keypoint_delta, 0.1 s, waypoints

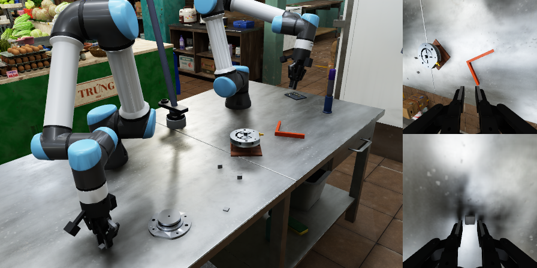R -302 648 695, 0 100 1, -84 -1 55, 27. L 395 442 1408, -25 94 -25, 67 35 66, 20. Camera 673, -2 43 90, 100 4 0

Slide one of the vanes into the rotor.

R500500500477500515522500485 L501500499498500502498500502
